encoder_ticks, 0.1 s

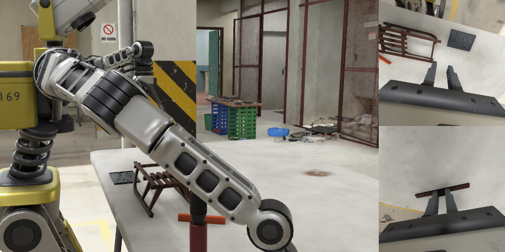R joints 69 79 -112 52 -69 38 -162, 344 -707 20, 20 -22 -96, 74 67 0, 17. L joints 83 69 -67 128 -82 104 -120, 331 261 272, 0 0 -100, 0 100 0, 26. Torso joints 420. Base. Camera 22 -1134 447, 32 93 -16, 95 -32 0
2829,2945,770,2640,1258,2478,200,17,2992,2827,1285,3508,1120,3237,684,26,420,0,0,2048

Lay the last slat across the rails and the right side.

2845,2957,772,2656,1237,2490,212,0,2992,2828,1285,3508,1120,3236,684,26,420,0,0,2048
